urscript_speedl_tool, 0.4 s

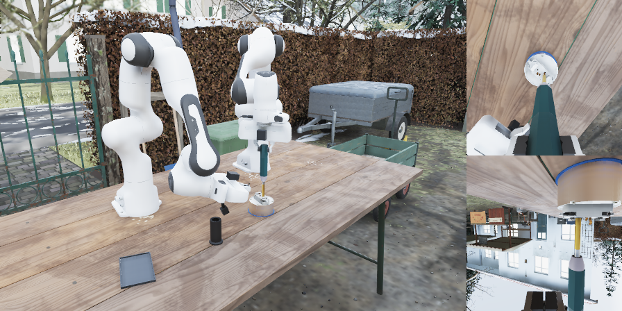R 45 480 1133, 90 23 36, -37 0 93, 2. L 117 358 1227, 0 100 -1, 94 0 -34, 28. Camera 1387, 0 30 95, 100 0 0

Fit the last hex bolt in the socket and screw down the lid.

speedl(in_tool([0.000, 0.000, 0.000, 0.00, 0.00, 0.00]), a=5) # right
rq_move(255) # right
speedl(in_tool([0.000, 0.000, 0.007, 0.00, 0.00, 0.00]), a=5) # left
rq_move(254) # left
